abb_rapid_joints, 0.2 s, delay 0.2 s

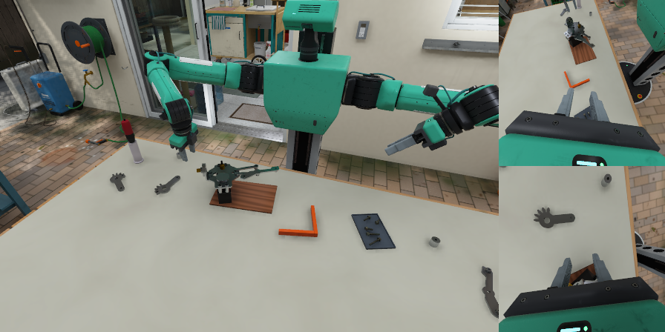R joints 116 61 -117 113 -76 94 -37, 482 -350 928, -19 -11 -98, -98 8 18, 42. L joints 103 79 -81 108 -43 84 -75, 476 327 1098, 0 -71 -70, -94 24 -25, 32. Torso joints 536. Base. Camera 1177 195 1510, -73 -31 -61, -37 93 -3
T_ROB_R: MoveAbsJ [116.5,60.9,-117.0,113.4,-75.7,93.7,-37.1], vmax, fine, tool0;
T_ROB_R: g_MoveTo 41.7;
T_ROB_L: MoveAbsJ [102.6,78.8,-81.0,108.3,-43.1,83.5,-74.6], vmax, fine, tool0;
T_ROB_L: g_MoveTo 31.9;
Set_torso [535.8];
Set_base [0.0,0.0,0.0];

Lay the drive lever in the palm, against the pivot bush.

T_ROB_R: MoveAbsJ [115.7,66.4,-121.1,113.6,-81.5,87.4,-8.2], vmax, fine, tool0;
T_ROB_L: MoveAbsJ [102.8,78.7,-80.9,108.1,-43.0,83.8,-74.4], vmax, fine, tool0;
Set_torso [533.5];
